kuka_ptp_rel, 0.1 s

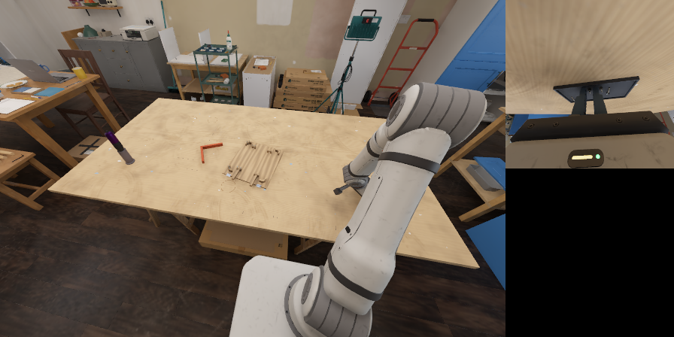R joints 18 35 123 -112 27 149, 546 -258 19, 33 -55 -76, 86 51 1, 12. Torso joints 405. Base. Head 10 48. Camera 1 165 675, 66 12 -74, 18 -98 0

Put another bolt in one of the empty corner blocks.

PTP_REL {A1 -0.09, A2 0.10, A3 0.02, A4 -0.37, A5 0.26, A6 0.44}
GRIP(0.0)
